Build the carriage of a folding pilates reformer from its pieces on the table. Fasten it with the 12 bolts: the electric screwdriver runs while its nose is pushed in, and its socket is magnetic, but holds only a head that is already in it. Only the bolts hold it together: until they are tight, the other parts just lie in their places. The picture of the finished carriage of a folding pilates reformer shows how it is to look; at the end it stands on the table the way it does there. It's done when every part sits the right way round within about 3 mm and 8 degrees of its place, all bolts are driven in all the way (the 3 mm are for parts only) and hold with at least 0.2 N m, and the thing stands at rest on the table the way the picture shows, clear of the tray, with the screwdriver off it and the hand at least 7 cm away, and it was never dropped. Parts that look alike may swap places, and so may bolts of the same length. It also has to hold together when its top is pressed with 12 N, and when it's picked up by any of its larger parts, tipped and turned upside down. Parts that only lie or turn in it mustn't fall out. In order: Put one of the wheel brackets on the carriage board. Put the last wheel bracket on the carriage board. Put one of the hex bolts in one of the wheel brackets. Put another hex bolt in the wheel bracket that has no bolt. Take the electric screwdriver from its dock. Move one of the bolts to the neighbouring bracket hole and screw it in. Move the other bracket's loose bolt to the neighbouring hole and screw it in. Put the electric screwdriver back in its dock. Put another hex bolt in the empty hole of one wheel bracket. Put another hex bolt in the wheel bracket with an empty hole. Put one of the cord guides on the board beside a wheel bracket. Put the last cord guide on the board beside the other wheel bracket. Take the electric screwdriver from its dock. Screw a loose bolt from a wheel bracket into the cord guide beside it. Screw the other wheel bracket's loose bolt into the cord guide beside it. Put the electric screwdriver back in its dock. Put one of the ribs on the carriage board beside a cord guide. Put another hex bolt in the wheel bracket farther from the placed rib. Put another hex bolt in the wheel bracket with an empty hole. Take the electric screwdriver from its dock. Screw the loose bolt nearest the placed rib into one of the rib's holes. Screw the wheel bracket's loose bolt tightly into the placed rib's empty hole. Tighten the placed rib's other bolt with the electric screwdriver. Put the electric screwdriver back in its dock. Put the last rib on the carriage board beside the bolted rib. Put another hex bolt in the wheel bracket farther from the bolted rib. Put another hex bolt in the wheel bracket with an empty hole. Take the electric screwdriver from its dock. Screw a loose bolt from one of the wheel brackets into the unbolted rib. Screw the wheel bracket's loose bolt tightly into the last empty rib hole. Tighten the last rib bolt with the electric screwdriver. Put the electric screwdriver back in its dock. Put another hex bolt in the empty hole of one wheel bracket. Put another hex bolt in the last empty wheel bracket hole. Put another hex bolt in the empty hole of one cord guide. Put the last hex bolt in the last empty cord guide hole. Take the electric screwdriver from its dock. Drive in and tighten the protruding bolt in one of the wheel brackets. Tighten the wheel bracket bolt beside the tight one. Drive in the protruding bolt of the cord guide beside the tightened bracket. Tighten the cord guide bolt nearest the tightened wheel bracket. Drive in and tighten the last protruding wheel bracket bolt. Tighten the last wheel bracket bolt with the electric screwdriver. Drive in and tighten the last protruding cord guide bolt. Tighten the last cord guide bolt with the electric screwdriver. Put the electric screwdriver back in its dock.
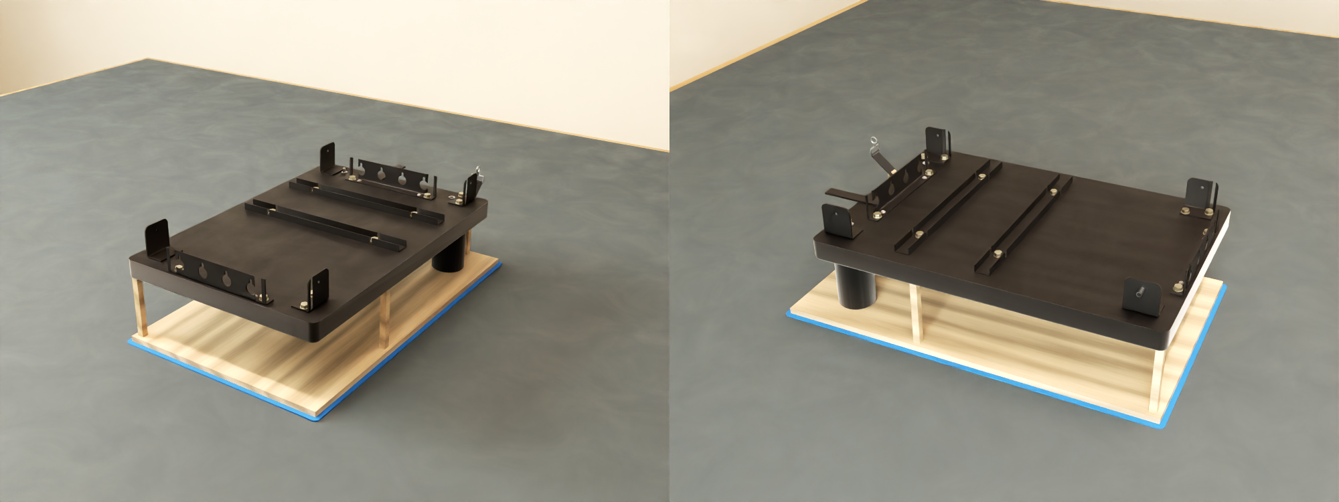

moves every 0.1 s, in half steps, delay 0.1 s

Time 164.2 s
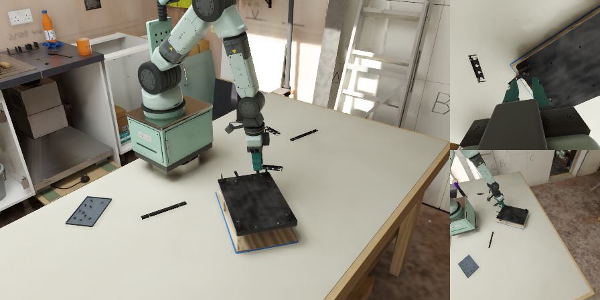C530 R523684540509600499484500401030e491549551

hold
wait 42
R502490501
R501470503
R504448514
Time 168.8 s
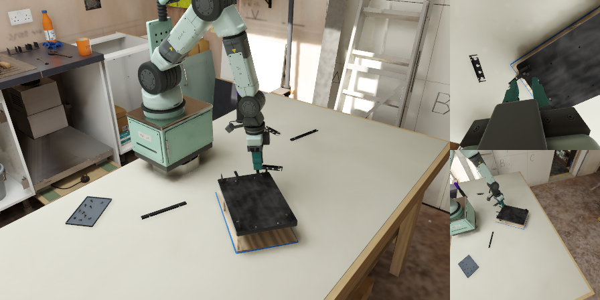C530 R523681540509600499484500401030e489547552

R511432529
R520430553499494502500
R526440572499486502500
R527452589499478502500
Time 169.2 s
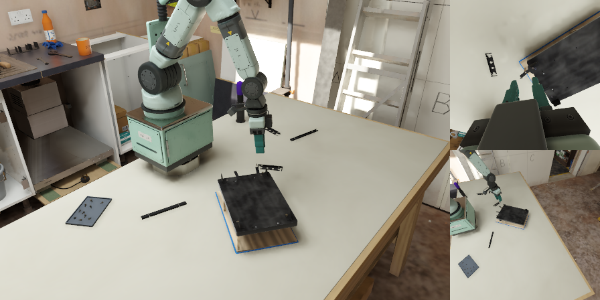C530 R527667551509600498488499401030e482538563

R529464595499476502500
R529470602498472503532
R527476603498470503500
R520482601501468503500
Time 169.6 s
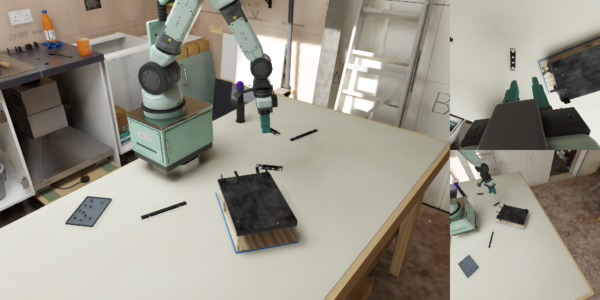C530 R532661571507600498507498400038e482535574

R520482606499464502500
R517484604499464502500
R511484605499462502500
R506486602498462503500
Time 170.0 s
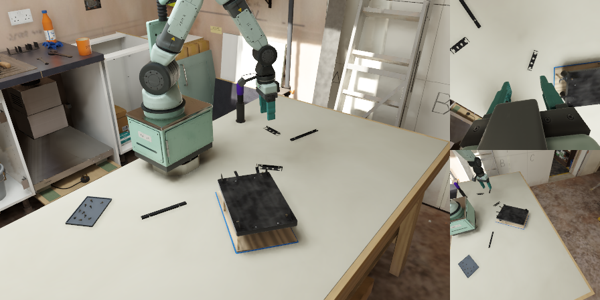C530 R535657593506600499533497406062e482534582

R504488599498464503500
R500490597499464502500
R496488597499464502500
R491488596501462503500
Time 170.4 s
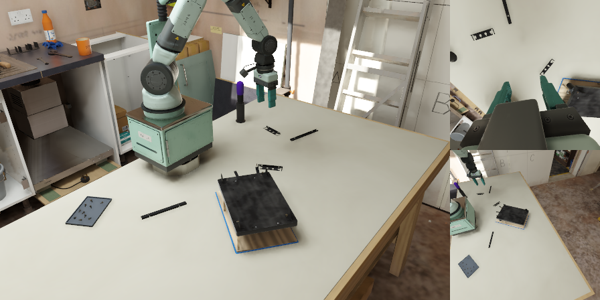C530 R535654614505600499557496418062e484535590

R489488595501462503500
R487488596501464503500
R483488599499464502500
R480488597499464502500
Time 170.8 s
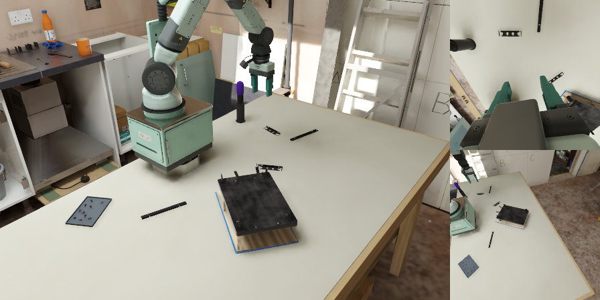C530 R531651637503600499579497439062e485536596

R475490601501462503500
R471490599501464503500
R468490601499464502500
R463492601499466502500
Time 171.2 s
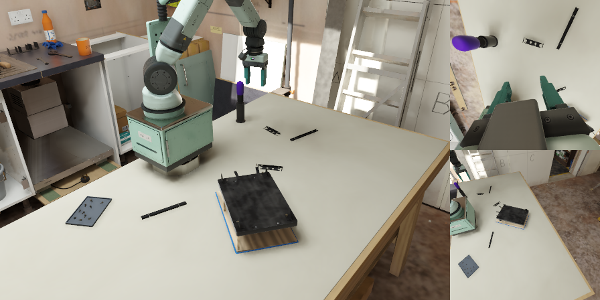C530 R526650655502600499591498459062e488539605

R459494601502468501500
R457498595502472501500
R457502591502474501500
R462512579501480503500
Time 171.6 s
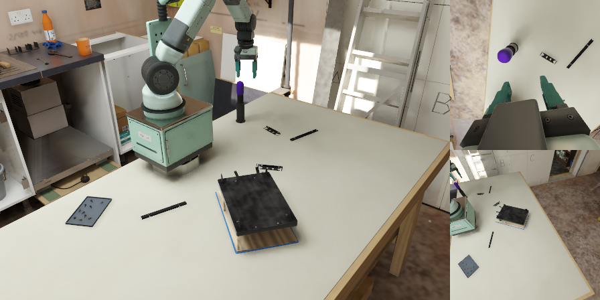C530 R516649677501600500598499481062e489543614

R467522566499484502500
R476530546500488500500
R488534525
R497526510502496501500
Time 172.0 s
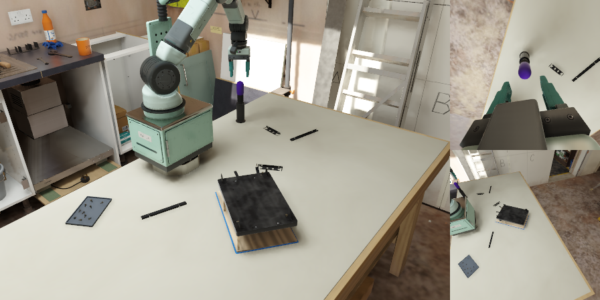C530 R512654686500600500599500488062e491548623

R499514502
hold
hold
hold
hold
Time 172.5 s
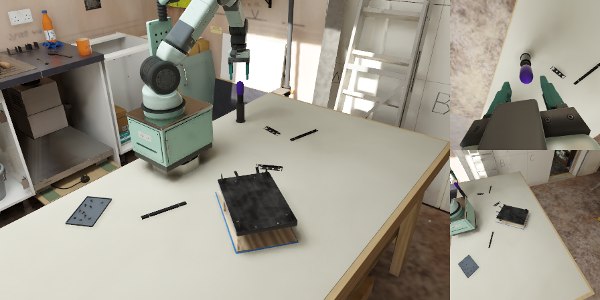C530 R511656686500600500599500489062e492549623

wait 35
R500502500
R503512502
R505522503
R505532503
R503538502
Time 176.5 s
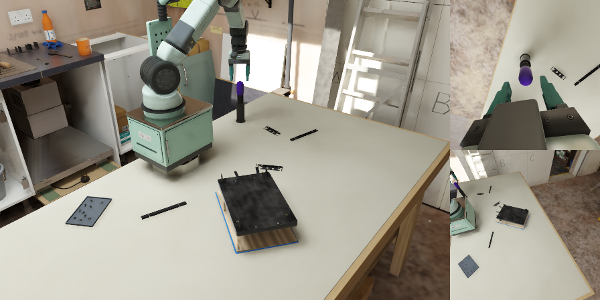C530 R512659686500600500599500489062e494551625

R502546501
R500548500
R500548500
R500542500
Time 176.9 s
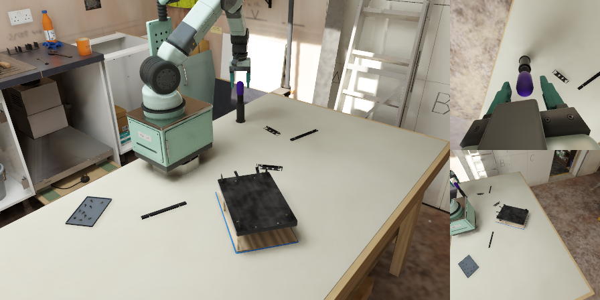C530 R512670686500600500599501489062e496556628

R500534500
R498526499500500500460
R500514500501500498460
R500504500500500500460
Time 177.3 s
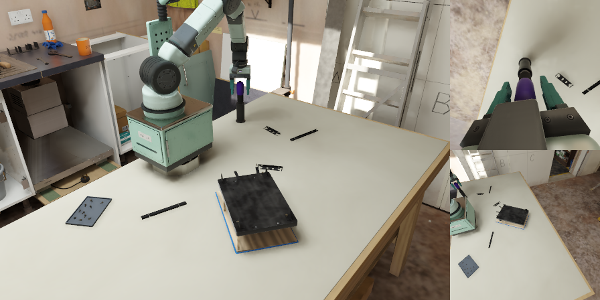C530 R512676686500600500599500489062e498559631

R500500500500500500460
R500500500500500500460
R500500500500500500490
R500500500500500500490
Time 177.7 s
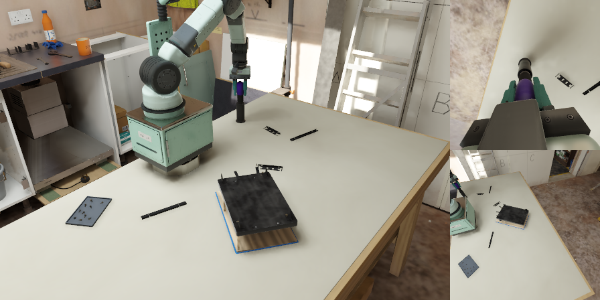C530 R512676686500600500599500489035e498559631

R500500500500500500490
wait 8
Re492496507
hold
hold
hold
hold
hold
hold
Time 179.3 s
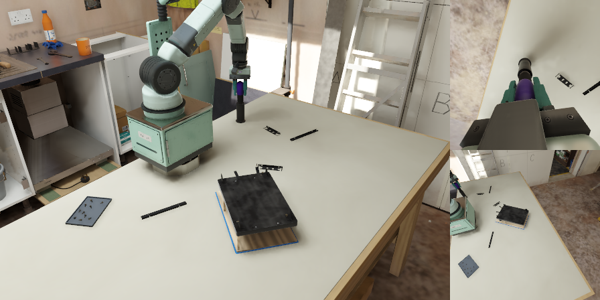C530 R512676686500600500599500489035e497558631

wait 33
R500486500
R500462500
R500432500
R500408500
R501398498
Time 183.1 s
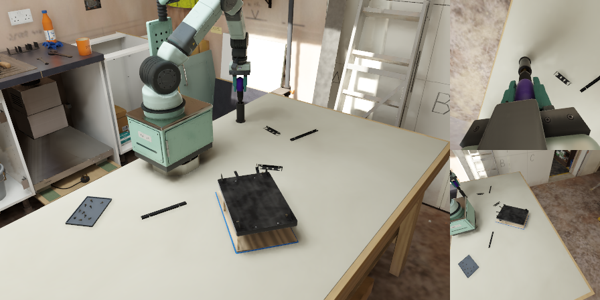C530 R512664686500600500599500489035e493552627

R502396497
R511416481
R522438457
R532460428
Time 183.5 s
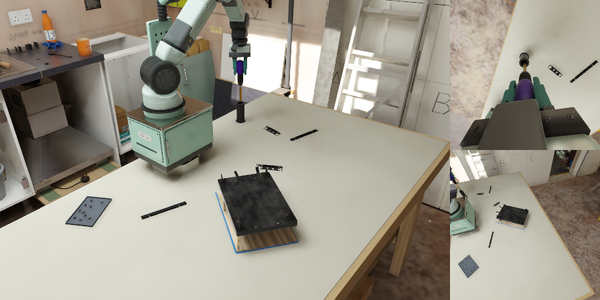C530 R514647683500600500599500489035e488543618

R539472412
R542480402500506500500
R541486399500514500500
R538490397500522500500
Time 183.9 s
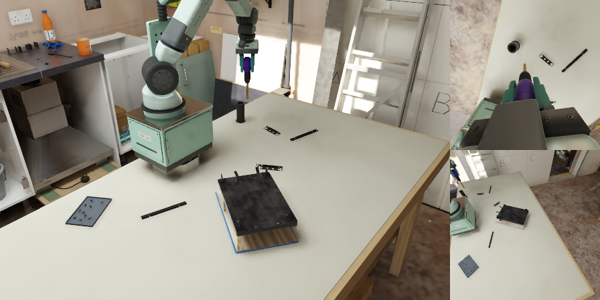C530 R523641662500600501599500484035e486538605

R534490395498532499500
R532492396498538499500
R528494394499544502500
R524496394499548502500
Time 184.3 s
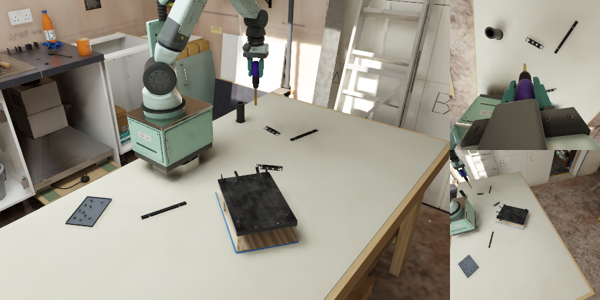C530 R529640643500600500593500463035e481533595

R521496395498552499500
R517496393498554499500
R513496392500556500500
R511494391500558500500
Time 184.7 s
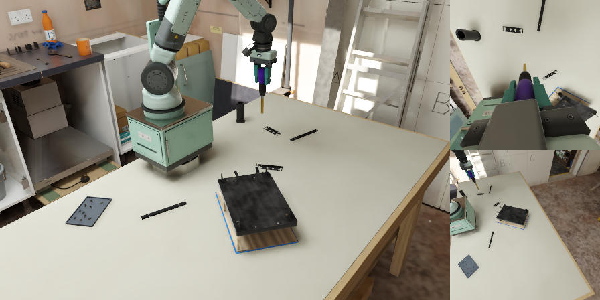C530 R534640621500600500573500431035e476531589

R507496391500562500500
R504496392500562500500
R498498391499560502500
R495496391499560502500
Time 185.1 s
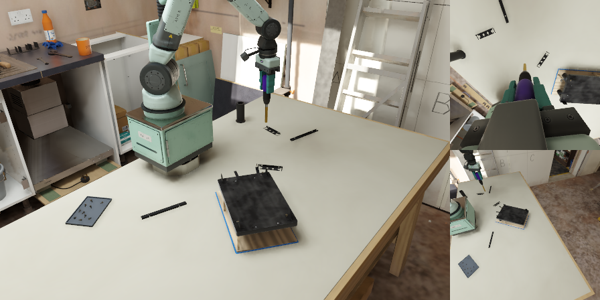C530 R535639598500600501536501407035e472529584

R492496389498560499500
R488496392498558499500
R485498393500554500500
R482498393500552500500
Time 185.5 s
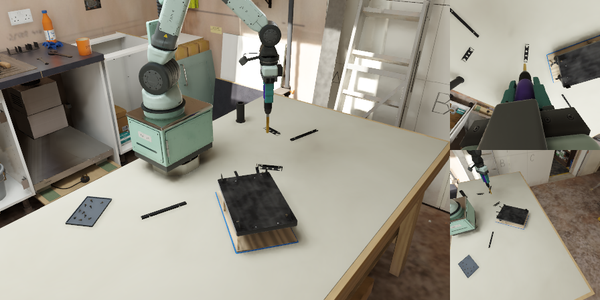C530 R533639572500600500489500401035e470529579

R481500397500550500500
R480506399499544502500
R478510402499540502500
R480518417500532500500
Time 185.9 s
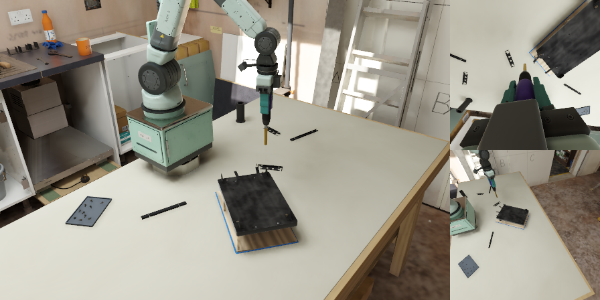C530 R529640551500600500457500410035e470530573

R484526431498524499500
R489532455498516499500
R494532478500510500500
R498524492500506500500
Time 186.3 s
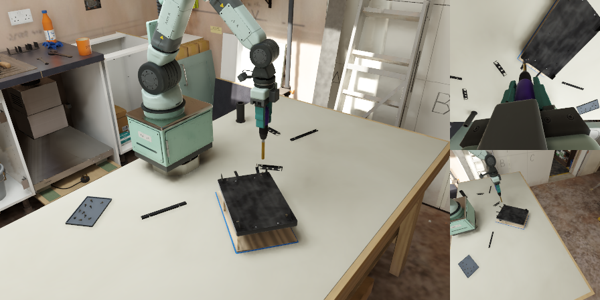C530 R526647540500600500445500416035e474532568

hold
hold
hold
hold
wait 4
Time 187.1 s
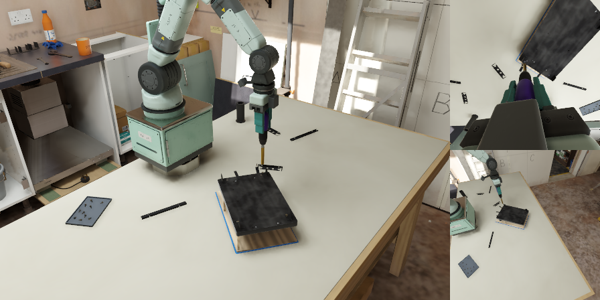C530 R526648540500600500445500417035e474532568

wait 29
R500500500
R500506500
R501516498
R501524498
R501528498
R500526500
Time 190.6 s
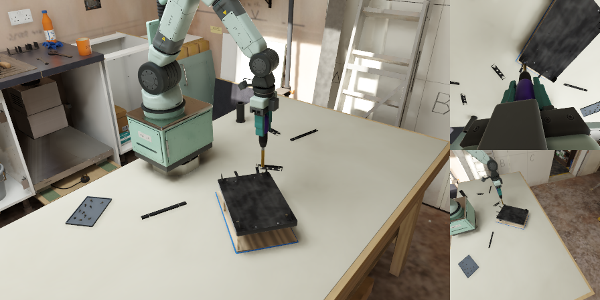C530 R527652540500600500445500417035e477534566

R500520500
R500512500
hold
hold
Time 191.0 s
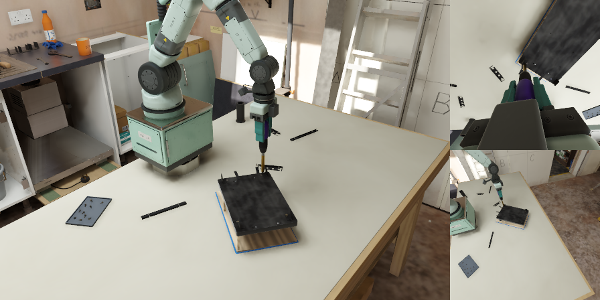C530 R527656540500600500445500417035e479535565

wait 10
R500500500
R500502500
hold
R500500500
R500502500
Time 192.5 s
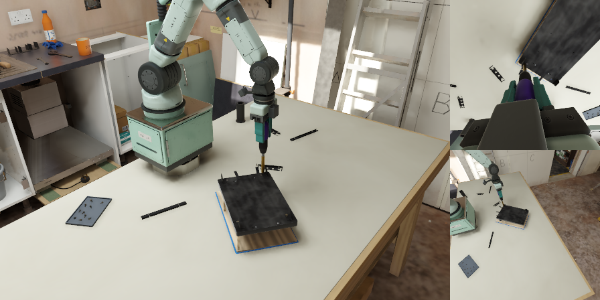C530 R527656540500600500445500417035e479536565

hold
hold
hold
hold
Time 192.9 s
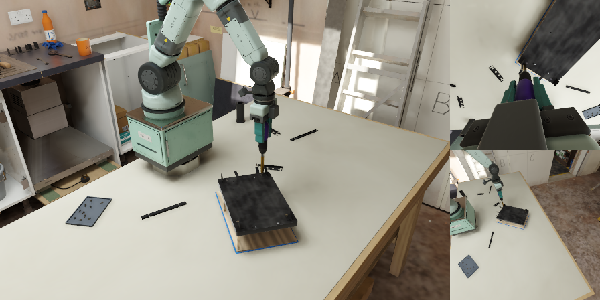C530 R526656540499600500445500417035e480536565

hold
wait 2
R500492500
R500482500
R497472501
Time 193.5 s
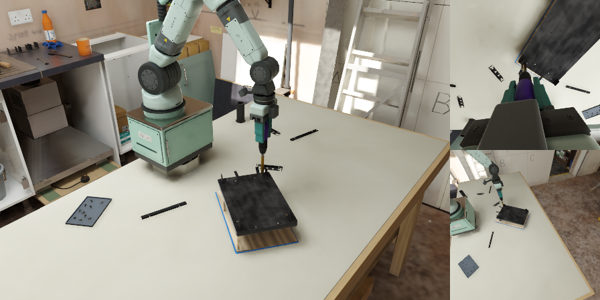C530 R526655540500600500445500417035e478535565

R497468501
R500466500498500499500
R502472501
R502482501
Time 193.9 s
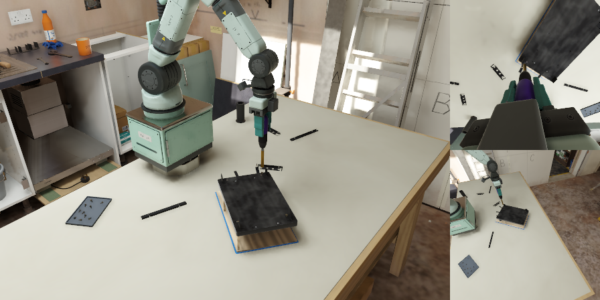C530 R526649540501600499445500417035e475533568

hold
hold
hold
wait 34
R498498499501500498500
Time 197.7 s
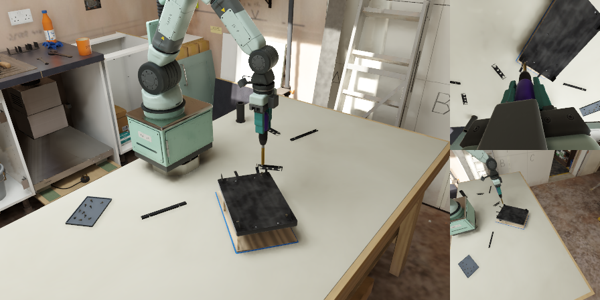C530 R526648540501600499445500417035e474532568

R490502501500500491500
R477510503498500483500
R468516503497500477500
R466518504496500475500
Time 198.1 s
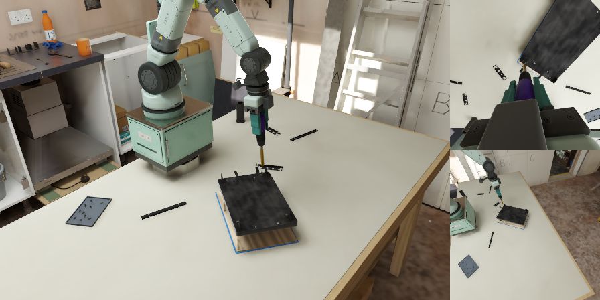C530 R522651540514599498445506417035e469530568

R466520504496500475500
R468522505497500477500
R478520502497500485500
R491516500
